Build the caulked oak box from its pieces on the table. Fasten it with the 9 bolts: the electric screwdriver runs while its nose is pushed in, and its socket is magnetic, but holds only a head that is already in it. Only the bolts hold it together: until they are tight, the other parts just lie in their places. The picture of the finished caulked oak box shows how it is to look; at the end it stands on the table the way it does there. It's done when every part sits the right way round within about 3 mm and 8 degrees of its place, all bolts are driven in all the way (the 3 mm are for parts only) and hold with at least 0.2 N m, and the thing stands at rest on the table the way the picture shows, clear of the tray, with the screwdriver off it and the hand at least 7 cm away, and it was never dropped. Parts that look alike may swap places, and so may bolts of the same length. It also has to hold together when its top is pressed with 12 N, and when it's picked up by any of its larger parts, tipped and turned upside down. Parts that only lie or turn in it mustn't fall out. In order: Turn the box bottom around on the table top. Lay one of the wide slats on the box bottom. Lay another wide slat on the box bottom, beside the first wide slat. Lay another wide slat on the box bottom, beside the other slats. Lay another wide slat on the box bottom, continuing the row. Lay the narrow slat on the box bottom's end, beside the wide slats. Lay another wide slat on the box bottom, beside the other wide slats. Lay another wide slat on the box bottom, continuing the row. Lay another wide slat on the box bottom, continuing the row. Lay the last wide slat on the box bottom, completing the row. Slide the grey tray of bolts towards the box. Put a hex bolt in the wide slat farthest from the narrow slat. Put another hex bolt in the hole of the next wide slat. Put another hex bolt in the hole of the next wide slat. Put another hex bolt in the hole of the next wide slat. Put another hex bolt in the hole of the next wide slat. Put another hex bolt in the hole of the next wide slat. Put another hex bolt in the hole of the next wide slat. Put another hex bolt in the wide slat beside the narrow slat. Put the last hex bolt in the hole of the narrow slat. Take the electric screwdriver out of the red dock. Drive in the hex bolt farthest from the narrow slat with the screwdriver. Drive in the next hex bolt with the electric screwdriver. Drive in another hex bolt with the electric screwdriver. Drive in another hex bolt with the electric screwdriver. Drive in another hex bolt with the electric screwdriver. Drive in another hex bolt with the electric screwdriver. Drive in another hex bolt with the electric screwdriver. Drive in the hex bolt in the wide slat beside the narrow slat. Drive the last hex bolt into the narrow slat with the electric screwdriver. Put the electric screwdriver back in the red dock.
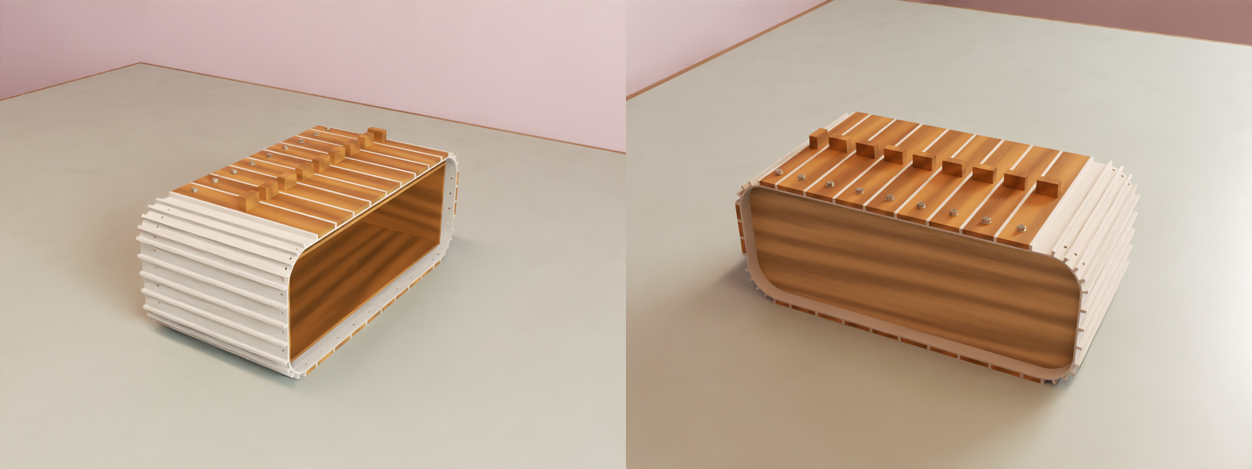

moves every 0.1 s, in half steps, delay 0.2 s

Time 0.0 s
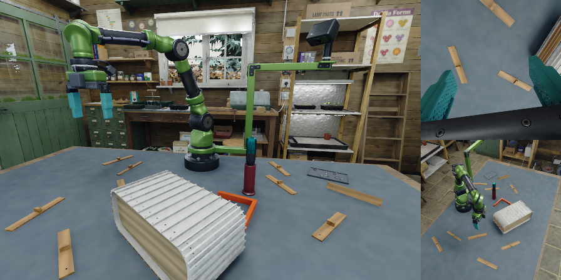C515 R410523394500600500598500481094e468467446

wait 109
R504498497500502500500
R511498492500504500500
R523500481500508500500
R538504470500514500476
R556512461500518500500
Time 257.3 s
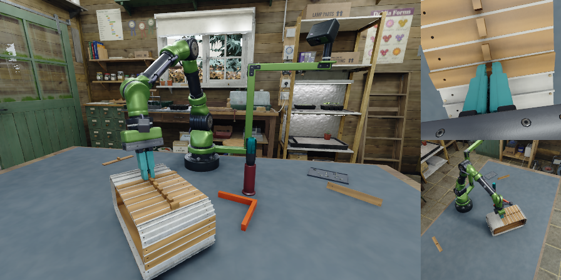C515 R457560367510599486419500442007e479467438

R498504499514500512500
R498504499512500511500e499508484
R498504499510500507500
R500506500507500504500
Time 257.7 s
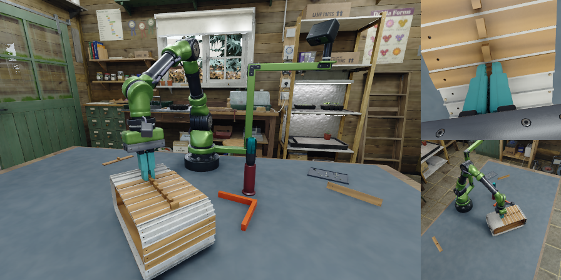C515 R457561367503600496419500442007e479469434

hold
hold
R500506500500500500500
hold
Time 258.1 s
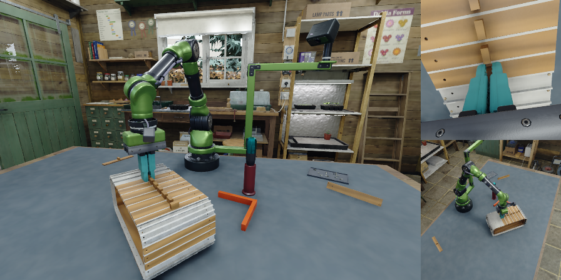C515 R457561367500600500419500442007e479469433

hold
hold
R500506500500500500515
hold
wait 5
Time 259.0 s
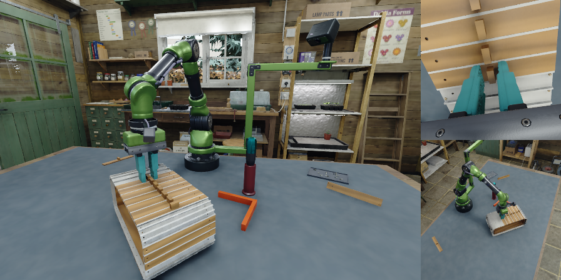C515 R457561367500600500419500442021e480469433

hold
hold
hold
hold
hold
hold
hold
hold
hold
R500504500
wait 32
R500502500
R500498500
R504488500500498500500
R513474500500494500500
R527466500498486499500
R546462501498476499500
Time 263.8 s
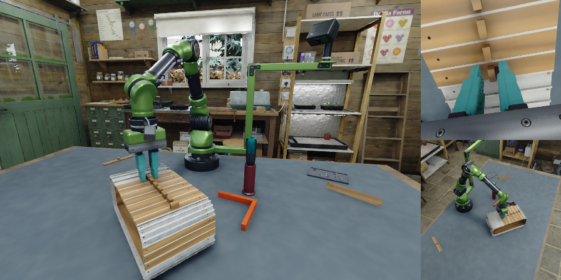C515 R459558367500600500420500440022e480469434

R569468506499470497500
R589478510497466496500
R599488513497464496500
R602494512499466497500
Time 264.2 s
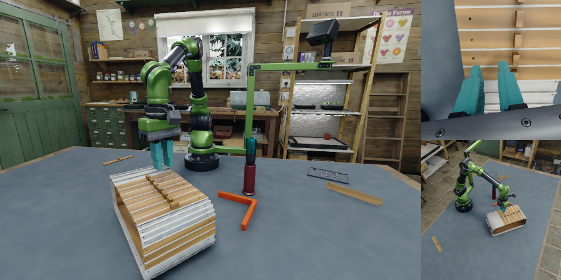C515 R473551368501600499435500424022e485466440

R600498511499470497508
R600500511499474497500
R602502512499476497500
R602502516499478497500
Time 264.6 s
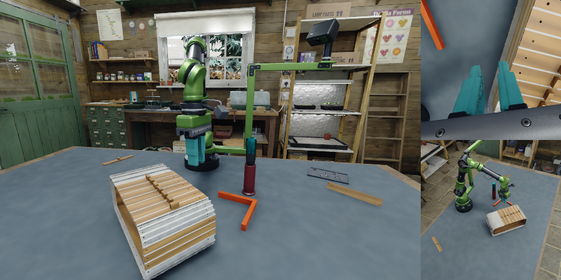C515 R496551370503600498455500411028e489464443

R600504520499478497500
R600510520499478497500
R600514520499480497500
R598516519499480497500
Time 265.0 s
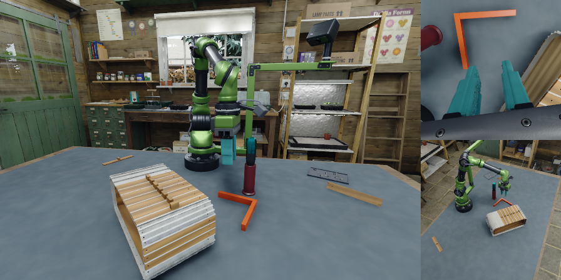C515 R518552374505600498471500404030e493464444

R598516519499480497500
R602516521499480497500
R604518522500480496500
R601516522502480496500
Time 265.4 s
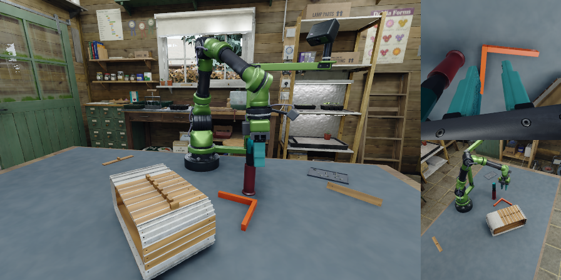C515 R541556379507600499486500401030e499466439

R600514520499480497500
R598518519499480497500
R598522519500480496500e539528464
R597522521500480496500
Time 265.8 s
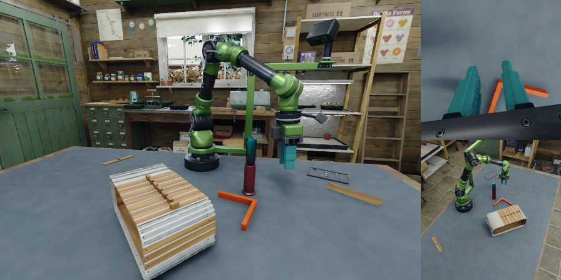C515 R563559384509600500502500400030e507471433

R599522521499480497500
R600522524499480497500
R598524523500478496500
R597526525500478496500
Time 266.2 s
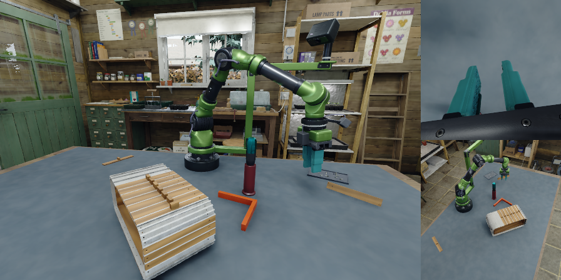C515 R585564389510599502517500402030e519479426

R595528526502476496500
R594528523502474496500
R592528522500472496500
R588532525500468496500e560574493
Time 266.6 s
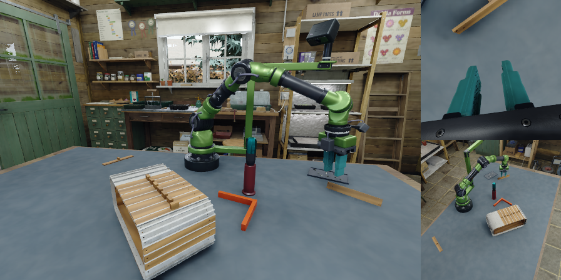C515 R607570394512599505535501406030e533491423

R580534523500466496500e553582489
R564534515503470495500
R546528508502476496500e535566498
R525518504501482498500
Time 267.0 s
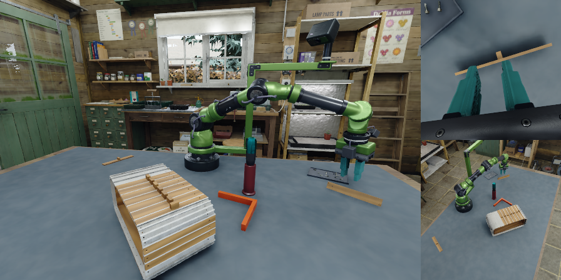C515 R624578399513599510557501418030e546508422

R511510501501490498500
R504504500
hold
hold
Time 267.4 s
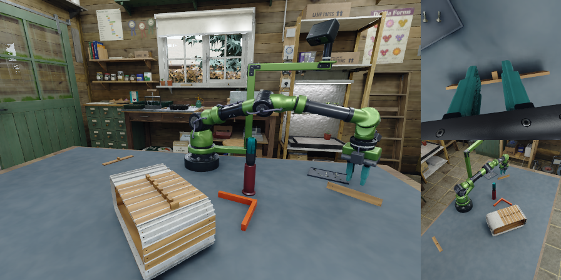C515 R628581400513599511564501423030e549515422

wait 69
R500506500
R498512499
R498522499
R499530497
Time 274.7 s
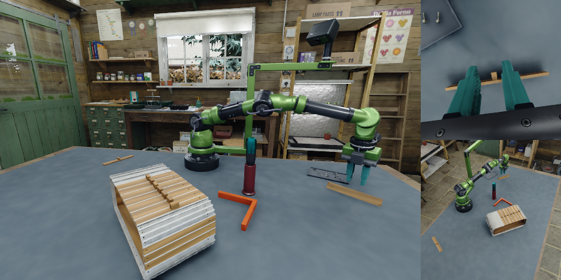C515 R628581400513599511564500423030e549515422

R498530495
R495522493
R490512493
R488504492
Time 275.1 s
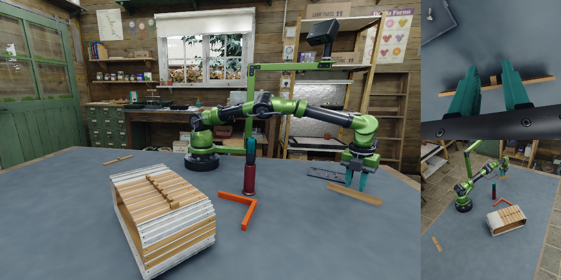C515 R627587399513599511564500423030e549517421

R488502489
R487500486
R488500489
R488500489
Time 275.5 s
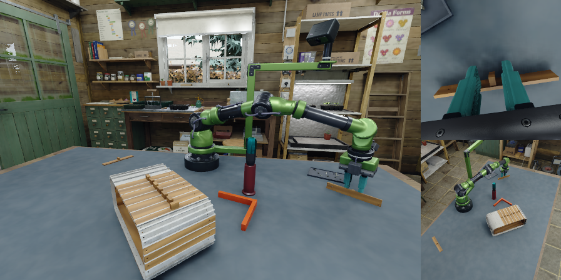C515 R625588397513598511564500423030e546516419

R486500488
R486500488
R489494490
R491488491e489494490
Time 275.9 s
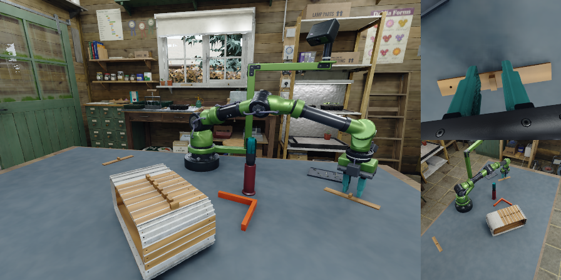C515 R622588394513598511564500423030e544514417

R496486495
R498488499
R500492500
R500496500
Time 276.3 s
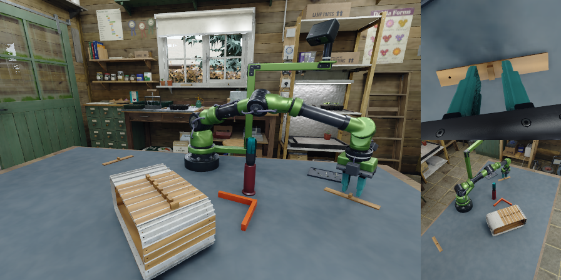C515 R620586393513598511564500423030e543513416

hold
hold
hold
hold
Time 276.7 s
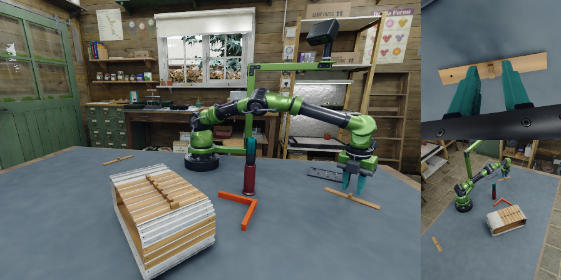C515 R620585393513598511564500423030e543513416

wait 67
R500502500497500501500
R500502500495500506500
R500504500493500510500
R498508499489500512500
R497514496488500514500
R496518498490500511500
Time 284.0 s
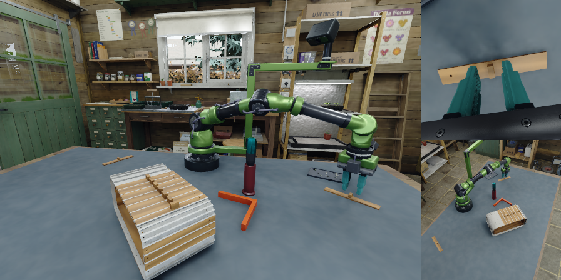C515 R620586392508599507564500423030e546514419

R498518499494500508500e508516502
R500514500
R498512499499500502500
R500508500
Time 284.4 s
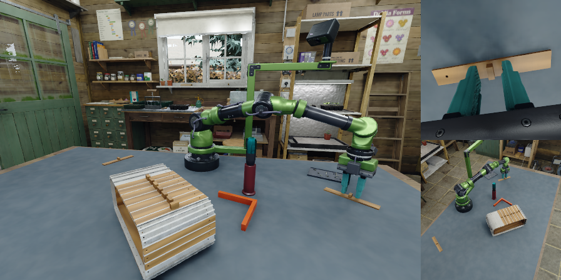C515 R620590392500600501564500423030e549518421

hold
R500502500
R500500500500500500470
hold
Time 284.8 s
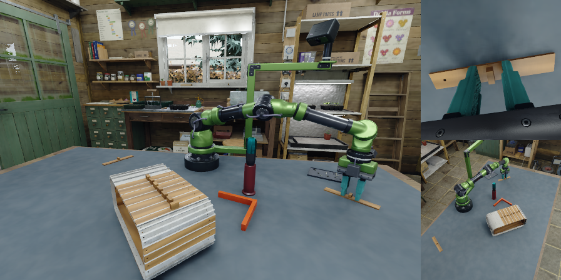C515 R619591392500600500564500423030e549518421

R500500500
hold
hold
hold
hold
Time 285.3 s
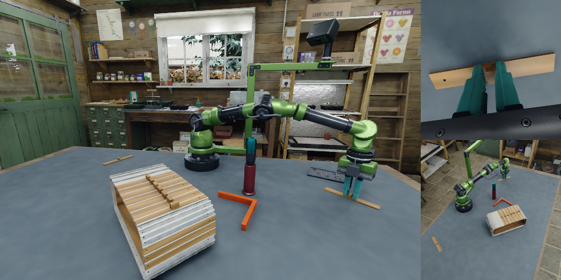C515 R620591392500600500564500423007e549518421

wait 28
R500496500
R498490499
R496482498500502500500
R494472495501508498500
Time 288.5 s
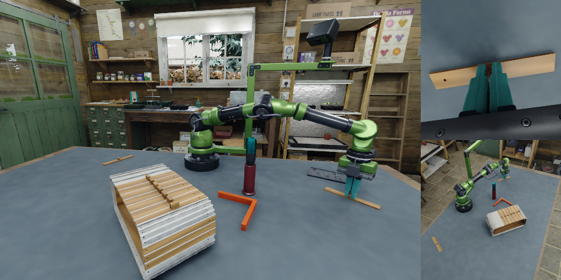C515 R619590392500600500564500423007e549518421

R484462492501518498500
R469454491501528498500
R454454485502538496500
R440456476504546497500
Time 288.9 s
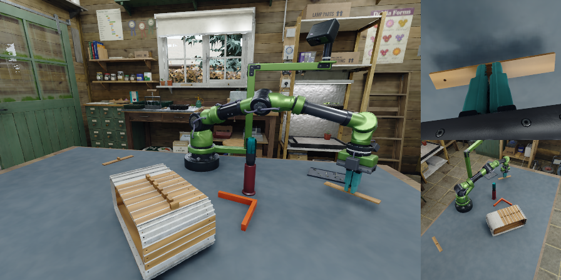C515 R616582391501600500553500415007e544510419

R429458472504546497500e431440481
R420456472502542496500
R414458471502536496500
R409462471501532498500
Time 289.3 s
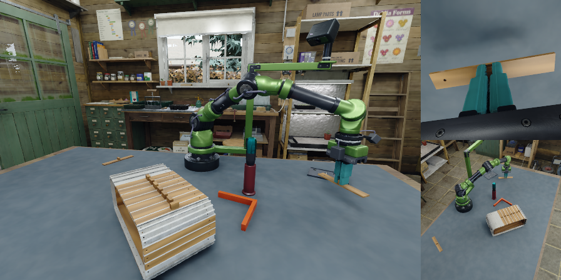C515 R600572385505600501522500402007e529495416

R405464474501530498500
R404464478501526498500
R405464479501524498500e429456520
R408468478501524498500
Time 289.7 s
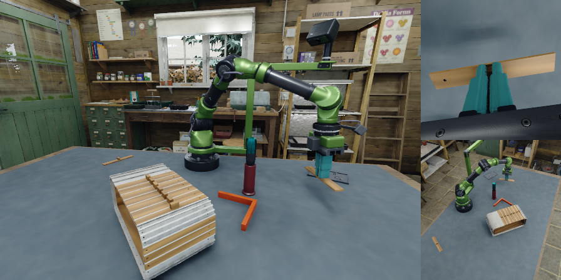C515 R579564379508600500499500400007e512482418

R407472475501524498500
R407474475500522500500
R407478479498520499500
R406480486499520497500
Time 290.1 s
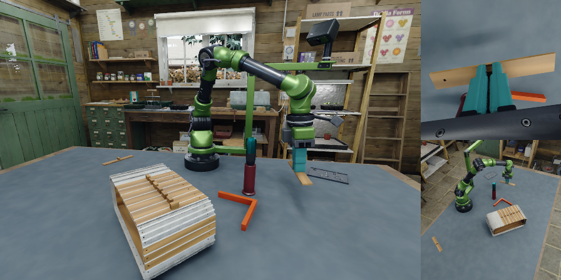C515 R558557374509600498480500402007e499474424

R407480488501520498500
R410478488500520500500
R408480487500518500500e467484533
R405482483499518497500
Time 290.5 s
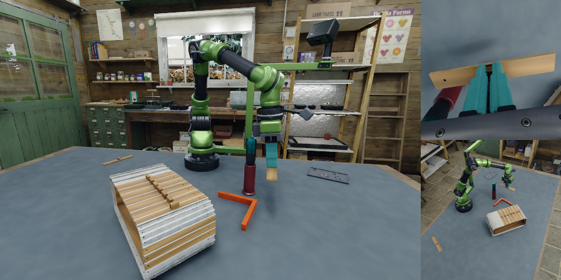C515 R538553371510599496465500406007e491468433

R404482485499518497500
R404480489500518500500
R403486493500518500500
R403492497498518499500
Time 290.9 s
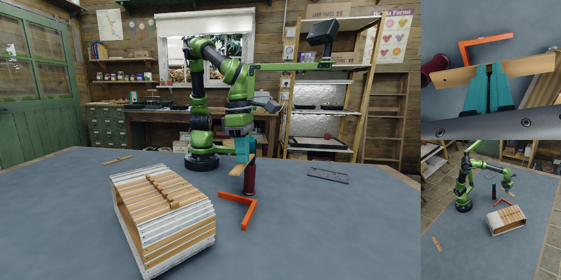C515 R516548368511599494452500412007e485465440

R402494499499518497500
R399494500499518497500
R400498503498518499500
R402502508498518499500
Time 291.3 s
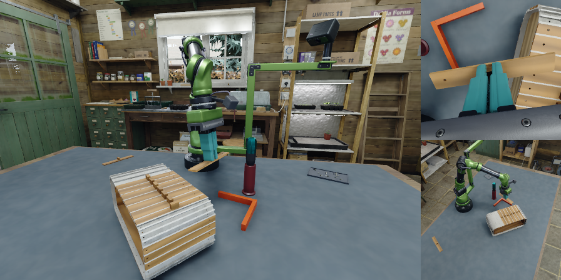C515 R494547367512599491440500420007e482464445

R402506511498518499500
R399512513498518499500
R403520513498518499500
R413526512498520499500e471506496
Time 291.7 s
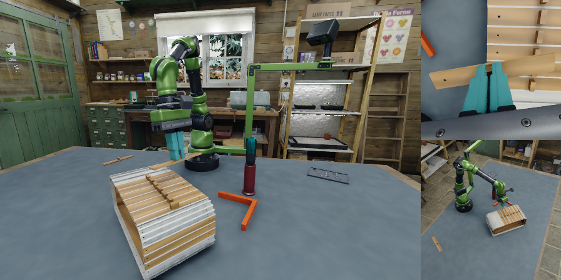C515 R472548370512599488430500429007e479464448

R430530509498520499500
R447532507498516499500
R467528503498510499500
R481520502498506499500
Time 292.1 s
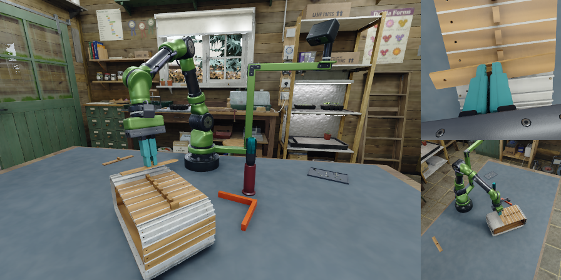C515 R456555372512598485421500439007e473465447

R493512501
hold
hold
hold
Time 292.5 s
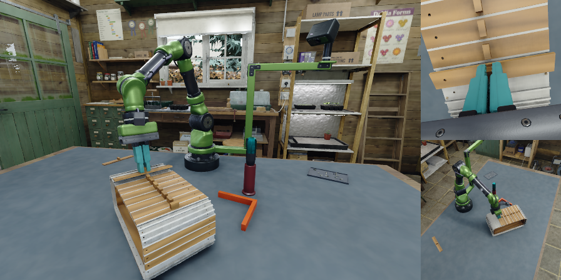C515 R453558372512598484419500441007e472466446

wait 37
R500502500
R500504500
R500508500
R500510500
R500508500
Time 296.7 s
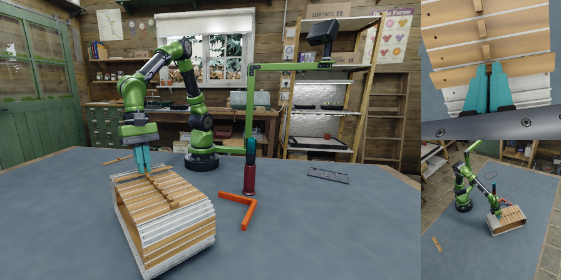C515 R453559372512598484419500441007e471466445

R500504500
R499502502504500502500
R497500501505500503500
R497500501508500506500
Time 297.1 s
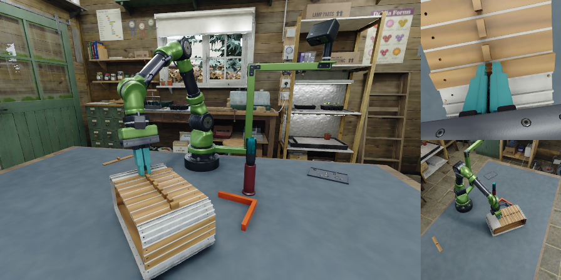C515 R453560372511598485419500441007e471466445

R498502499513502509500
R500504500515500510500
R500506500513500509500
R501506498512500508500
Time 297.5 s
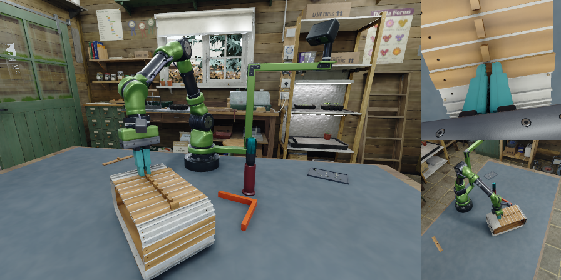C515 R453560372505600494419500442007e472467441

R501504498508500506500
hold
hold
hold
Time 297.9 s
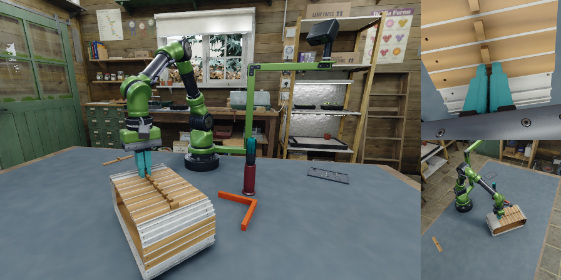C515 R453561372500600500419500442007e472468439

hold
hold
hold
R499504497500500500515
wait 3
R500502500
hold
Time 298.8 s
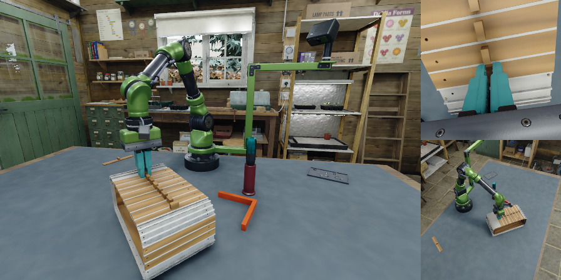C515 R453561372500600501419501442020e472468438

hold
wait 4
R500502500
hold
hold
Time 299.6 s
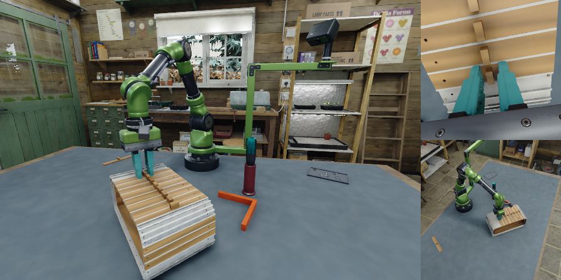C515 R453561372500600500419500442022e472468439

hold
hold
hold
hold
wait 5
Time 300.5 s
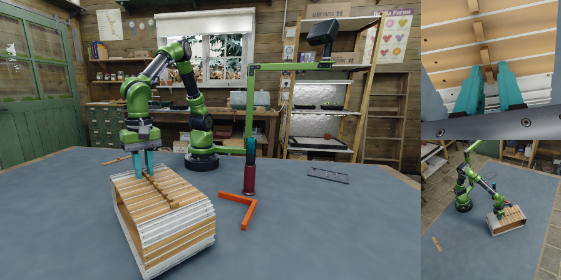C515 R453561372500600500419500442022e472468439

hold
hold
hold
hold
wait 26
